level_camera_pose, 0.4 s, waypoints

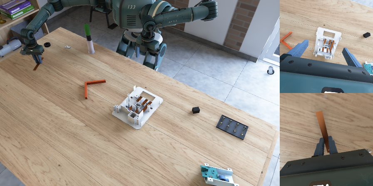R -673 974 1148, 0 100 -2, -99 1 11, 15. L 39 761 918, 0 100 0, 82 0 -57, 110. Base. Camera 1027, 0 75 66, 100 0 0
R332743537500600498401501511015 L510690480500600500582500443110 B500500500

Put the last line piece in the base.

R332742537500600498401501511000
